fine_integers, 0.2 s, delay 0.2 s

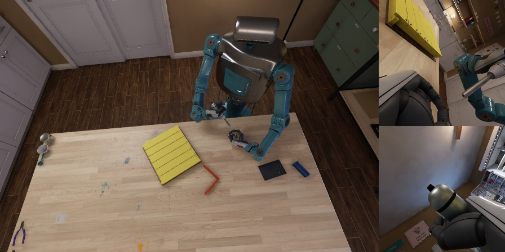R 387 62 278, -87 33 37, 48 76 44, 0, tips 35 64 103, 20 37 68, 5 37 67. L 417 168 98, -66 -74 12, -68 66 32, 0, tips 17 -41 106, 19 -54 107, 7 -45 63. Base. Camera 955 301 1157, -32 -32 -89, -62 78 -6
38691,6226,27772,808,-12199,-7513,0,3511,6380,10267,1970,3745,6816,491,3684,6730,41667,16780,9793,8028,-12194,4191,0,1749,-4088,10555,1894,-5356,10738,679,-4472,6272,0,0,0

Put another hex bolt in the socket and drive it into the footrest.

38249,7141,26707,930,-12282,-7539,0,3471,6474,10196,2073,4535,5765,529,4583,5740,41263,15449,9944,7643,-11644,4284,0,1776,-4423,10386,1964,-4973,10520,680,-4461,6305,-1,3,0
